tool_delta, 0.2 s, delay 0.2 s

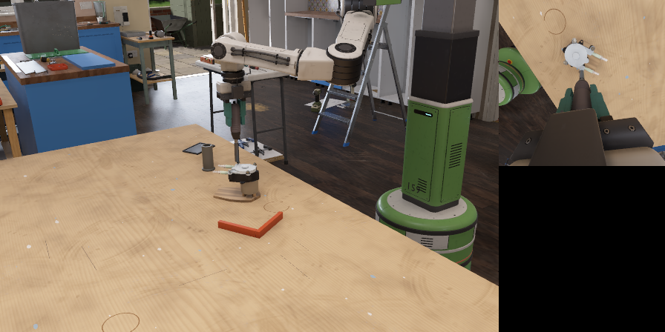R -59 414 1469, 0 100 -1, -94 0 -34, 32. Base. Camera 645, -1 36 93, 100 4 0

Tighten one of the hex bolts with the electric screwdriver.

R500499505500500500468
